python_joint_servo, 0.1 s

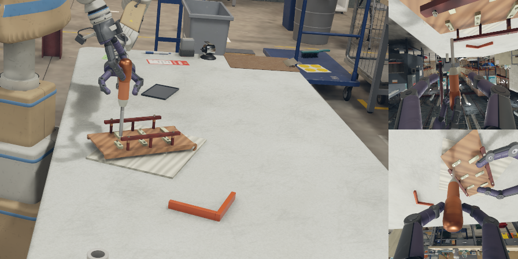R joints 122 33 -123 121 -58 -11 76, 448 -230 248, 44 6 -90, -13 99 0, 29, tips 0 -23 145, 0 22 145. L joints 66 7 -111 86 14 -19 -20, 417 -160 172, 41 -86 -31, 90 43 0, 59, tips 0 38 146, 0 -38 147. Torso joints 532. Base. Camera 1030 -1779 739, -22 91 -36, 96 27 9
right.servo_j([2.127, 0.579, -2.150, 2.103, -1.006, -0.196, 1.325])
right.gripper.move(0.029)
right.move_thumb(0.000, -0.023, 0.145)
right.move_index(0.000, 0.022, 0.145)
left.servo_j([1.143, 0.117, -1.941, 1.501, 0.249, -0.336, -0.340])
left.gripper.move(0.059)
left.move_thumb(0.000, 0.038, 0.146)
left.move_index(0.000, -0.038, 0.147)
torso.move(0.532)
base.move(0.000, 0.000, 0.000)

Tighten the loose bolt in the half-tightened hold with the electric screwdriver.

right.servo_j([2.129, 0.580, -2.149, 2.107, -1.008, -0.195, 1.328])
right.gripper.move(0.014)
right.move_thumb(0.000, 0.000, 0.135)
right.move_index(0.000, -0.010, 0.131)
left.gripper.move(0.060)
